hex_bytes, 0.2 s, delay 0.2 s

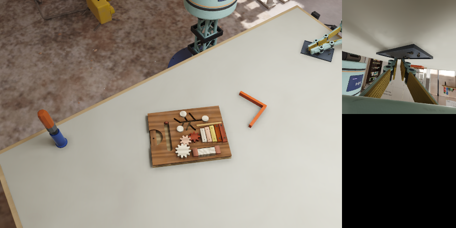R 688 1073 1089, -89 37 -25, 27 0 -96, 13. Base. Camera 1103, -1 83 55, 100 1 0

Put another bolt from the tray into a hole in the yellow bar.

7D28007EE800800800EDB800800800
